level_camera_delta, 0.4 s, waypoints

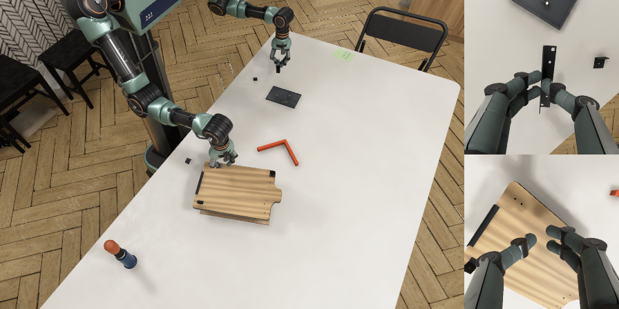R -80 942 594, 0 99 11, 85 -6 52, 12, tips 0 -15 146, 12 14 146, -12 14 147. L 180 1002 1200, 0 100 -3, -100 0 3, 0, tips 0 7 146, 12 -7 147, -12 -7 147. Base. Camera 1088, -4 83 56, 100 5 0

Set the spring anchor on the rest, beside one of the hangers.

R500499501500500500501t500500500i500500500m500501500 L530500450499591498501t500495498i500505499m500504499 B500499500
